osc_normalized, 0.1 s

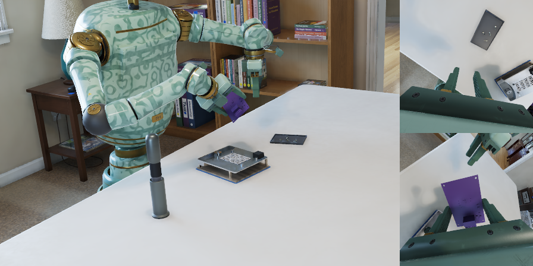R 505 -18 945, 9 81 -59, 62 41 67, 70. L 459 189 922, 0 0 -100, 50 -86 0, 34. Base. Camera 1507 -1424 1476, -59 73 -34, 79 61 -8

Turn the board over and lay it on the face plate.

[0.032, -0.037, -0.053, -0.147, -0.036, 0.063, -0.17, 0.000, 0.000, 0.000, 0.000, 0.000, 0.000, 0.39, 0.000, 0.000, 0.000]
